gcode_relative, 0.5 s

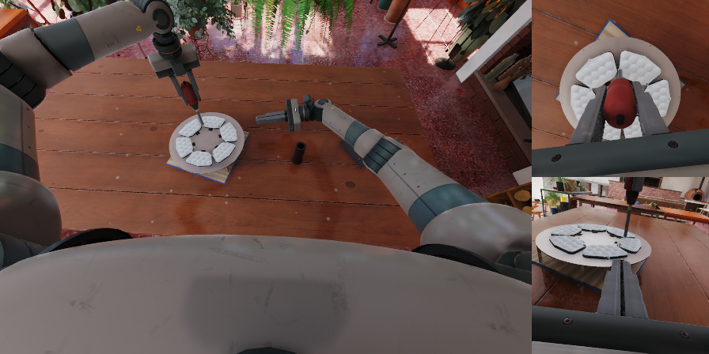R 673 58 96, -9 98 -16, 100 9 0, 2. L 662 300 205, 0 0 -100, 49 -87 0, 36. Base. Camera 120 5 707, 43 2 -90, 5 -100 0

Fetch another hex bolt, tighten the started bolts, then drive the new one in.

T1 G91 G1 X-0.2 Y0.1 Z0.4 A0.0 B0.0 C0.0 S0.0
T2 G91 G1 X-0.5 Y-50.8 Z10.9 A0.0 B0.0 C0.0 S0.2
